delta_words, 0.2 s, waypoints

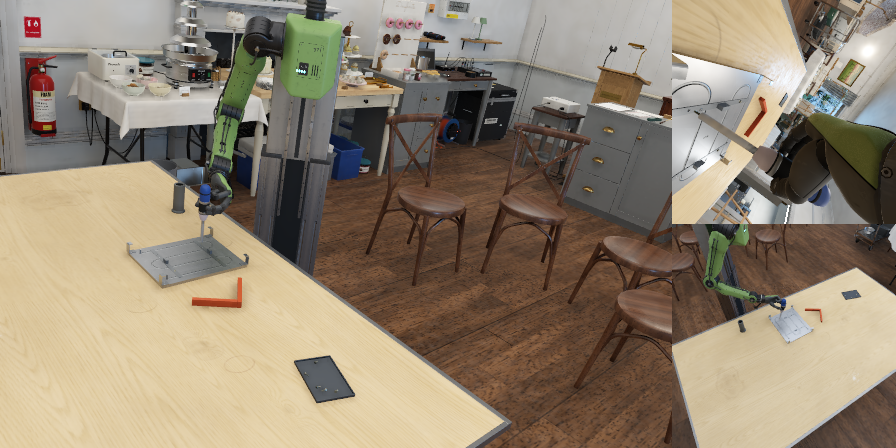R -293 742 1676, -50 15 -86, 87 13 -48, 25, tips 16 27 124, 24 67 125, 6 67 125, -10 43 56. Base. Camera 1657, 6 40 91, 99 -15 0

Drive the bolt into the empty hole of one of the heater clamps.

R left 5 down 2 near 3 tipaway 2 cw 1 tipright 1 close 14t501528489i499487497m499486495r500500500 B500500500
